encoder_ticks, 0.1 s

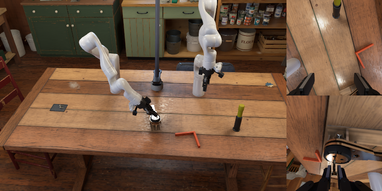R joints -8 47 -40 106 -32 26 -64, 463 12 883, -5 68 -73, -96 -23 -14, 13. L joints 33 1 36 109 -1 70 -69, 369 341 1051, 0 0 -100, 96 -29 0, 81. Camera 1814 136 2060, -79 -11 -60, -11 99 -4
1957,2581,1597,3257,1683,2344,1320,13,2425,2060,2462,3290,2041,2844,1258,81

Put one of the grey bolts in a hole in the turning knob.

1957,2581,1597,3260,1682,2341,1320,7,2425,2060,2462,3290,2041,2844,1258,81
